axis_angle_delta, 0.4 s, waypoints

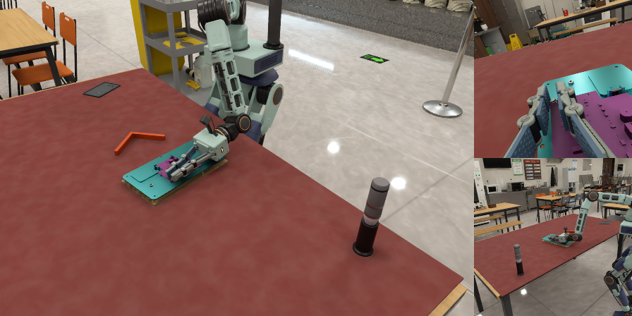R 662 326 49, 98 -3 -18, -3 -100 0, 13. Base. Camera 1185 1017 671, -63 -54 -56, -65 76 -1

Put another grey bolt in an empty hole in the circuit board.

position: 0.0 -0.1 2.2; rotation: -0.23 -0.97 -0.08 0.2; gripper: 1.2
